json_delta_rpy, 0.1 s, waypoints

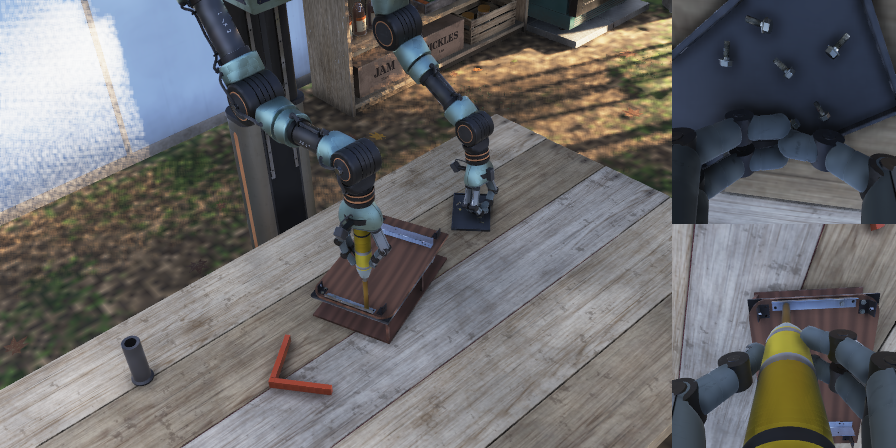R 569 -227 979, 1 0 -100, -93 -36 0, 24, tips 0 -20 145, 12 20 146, -12 21 146. L 455 257 763, 19 -2 -98, -10 99 -4, 0, tips 0 5 128, 12 -4 129, -12 -4 130. Base. Camera 1488 -938 2012, -63 45 -63, 63 77 -8

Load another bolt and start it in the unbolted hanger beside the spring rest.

{"right": {"position": {"x": -0.7, "y": 1.0, "z": -0.3}, "rotation": {"roll": 0.7, "pitch": 0.1, "yaw": 0.0}, "grip": 0.07, "thumb": {"thumb_x": 0.0, "thumb_y": 25.2, "thumb_z": -11.8}, "index": {"index_x": 0.0, "index_y": -19.6, "index_z": -7.9}, "middle": {"middle_x": 0.0, "middle_y": -20.8, "middle_z": -7.8}}, "left": {"position": {"x": -0.6, "y": 0.6, "z": -1.0}, "rotation": {"roll": 0.0, "pitch": 0.0, "yaw": 0.2}, "thumb": {"thumb_x": 0.0, "thumb_y": -1.1, "thumb_z": -0.3}, "index": {"index_x": 0.0, "index_y": 1.4, "index_z": -0.5}, "middle": {"middle_x": 0.0, "middle_y": 0.8, "middle_z": -0.3}}, "base": {"forward": -0.5, "left": 0.1, "turn_left": 0.0}}
